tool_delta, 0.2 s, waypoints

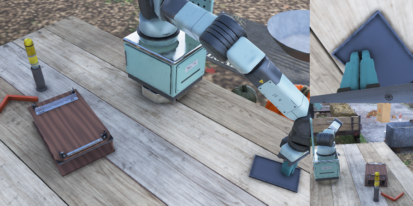R 416 855 650, 0 100 1, -83 0 -55, 6. Camera 871, -1 66 75, 100 1 0

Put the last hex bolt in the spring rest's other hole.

R500502495500500500494
